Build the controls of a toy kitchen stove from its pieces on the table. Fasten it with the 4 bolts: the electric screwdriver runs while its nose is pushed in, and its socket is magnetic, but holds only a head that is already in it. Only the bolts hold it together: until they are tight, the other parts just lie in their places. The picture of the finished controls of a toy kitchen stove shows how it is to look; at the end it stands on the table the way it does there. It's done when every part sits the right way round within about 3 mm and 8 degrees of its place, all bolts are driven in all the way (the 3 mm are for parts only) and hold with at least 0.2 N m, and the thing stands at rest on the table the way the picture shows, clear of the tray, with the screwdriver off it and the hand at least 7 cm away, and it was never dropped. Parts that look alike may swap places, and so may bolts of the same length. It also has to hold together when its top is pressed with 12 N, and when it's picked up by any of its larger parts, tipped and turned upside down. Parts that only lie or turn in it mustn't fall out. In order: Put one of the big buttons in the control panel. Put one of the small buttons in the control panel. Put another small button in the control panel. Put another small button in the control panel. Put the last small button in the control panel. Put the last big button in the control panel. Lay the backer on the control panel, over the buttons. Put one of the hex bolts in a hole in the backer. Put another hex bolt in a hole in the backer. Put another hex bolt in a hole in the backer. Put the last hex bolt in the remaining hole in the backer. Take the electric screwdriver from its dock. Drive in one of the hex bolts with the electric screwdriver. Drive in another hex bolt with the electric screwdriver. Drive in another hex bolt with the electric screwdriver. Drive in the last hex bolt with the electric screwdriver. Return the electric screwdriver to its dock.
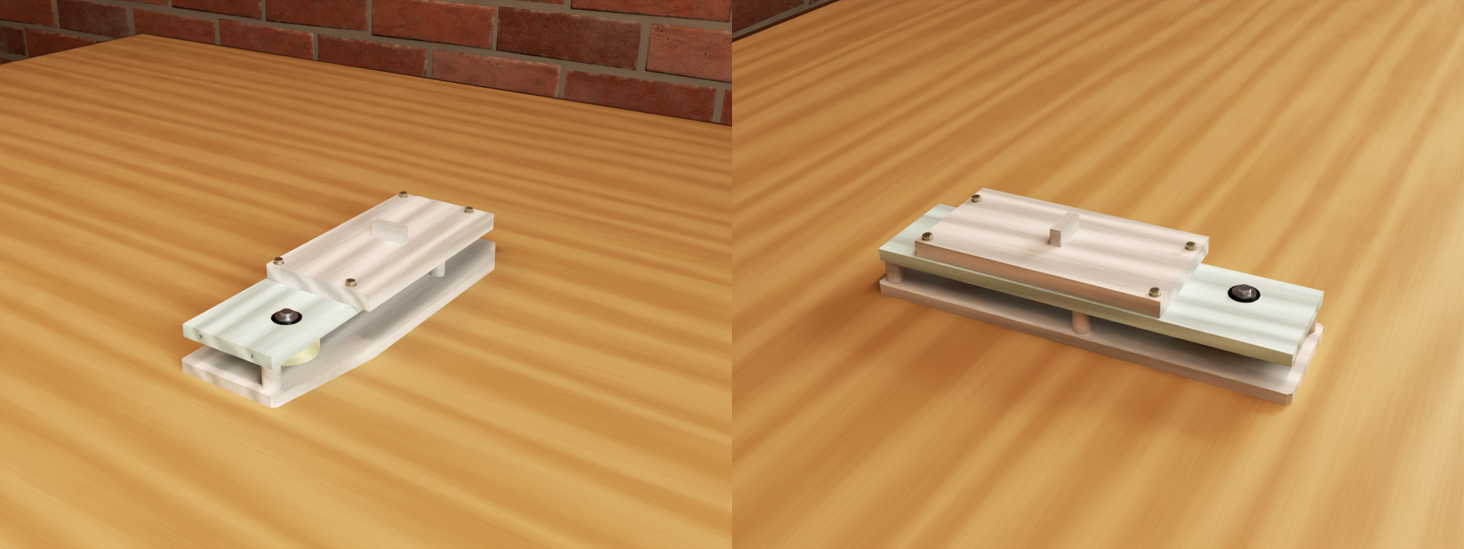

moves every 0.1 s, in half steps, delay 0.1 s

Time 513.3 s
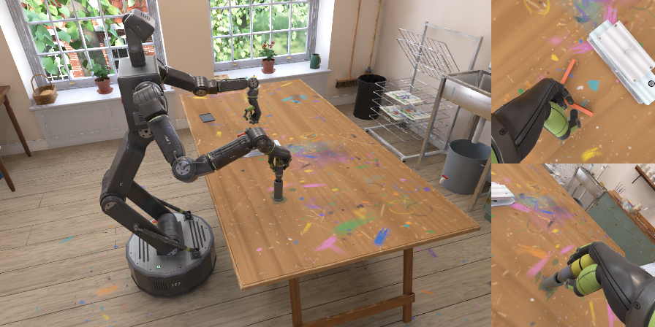C532 R530697558502600506586495551026t516528624i525568625m506569625r490544556l478542551e439673523 L497717707439573469423437503004t518466606i518440608m507456574r490460566l479461560e433663713

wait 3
R496498499
R496502499m499487496
R496504499
R496504501
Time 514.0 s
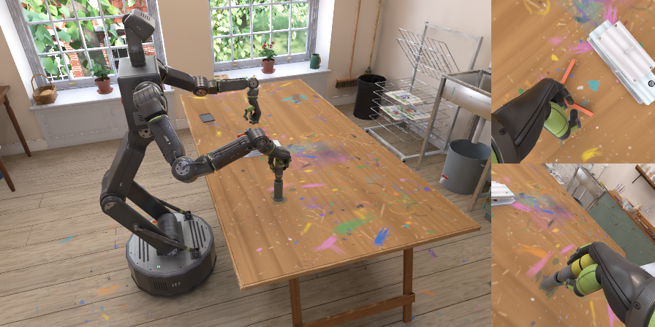C532 R529698558502600505586495551026t516528624i525568625m506569625r490544556l478542551e439673523 L497717707439573469423437503004t518466606i518440608m507456574r490460566l479461560e433663713

R498502502
R498502502
R498502502
R496502501
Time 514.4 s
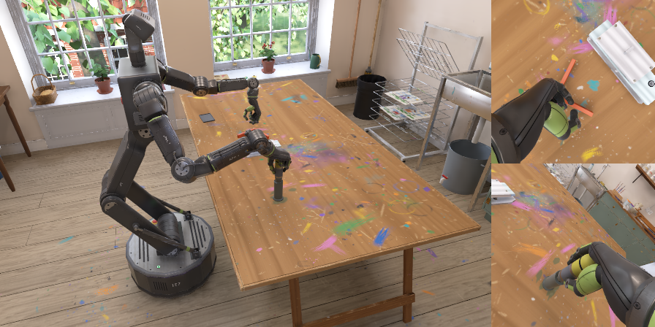C532 R529700558502600506586495551025t517528624i525568625m505569626r490544556l478542551e438674524 L497717707439573469423437503004t518466606i518440608m507456574r490460566l479461560e433663713

R496500501
Rt502526491
hold
Rt501526491
hold
